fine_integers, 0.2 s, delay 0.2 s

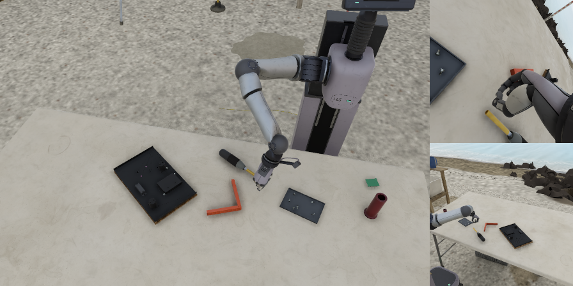R 485 -260 54, -26 7 -96, 83 -50 -26, 0, tips 15 34 90, 16 45 91, 6 37 57, -8 35 51. Base. Camera 1221 -280 1125, -64 -15 -76, -21 98 -1
48498,-25972,5402,-25444,-14556,2833,0,1537,3421,8989,1574,4528,9111,558,3691,5687,-833,3497,5094,0,0,0

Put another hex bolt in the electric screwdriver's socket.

47648,-25805,4471,-26094,-14870,2352,0,1555,3605,8892,1592,4342,9018,556,3708,5642,-830,3493,5027,-1,-1,0
